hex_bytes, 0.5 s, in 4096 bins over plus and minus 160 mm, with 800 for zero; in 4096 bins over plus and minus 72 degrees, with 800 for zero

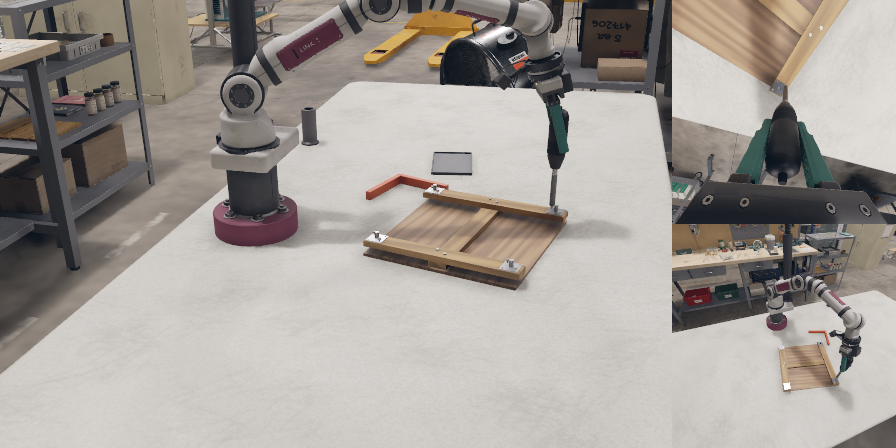R 416 491 1429, 27 96 -1, 6 0 100, 36. Camera 1419, -1 41 91, 100 4 0

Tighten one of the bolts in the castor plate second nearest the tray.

80281B81B800800800ADF
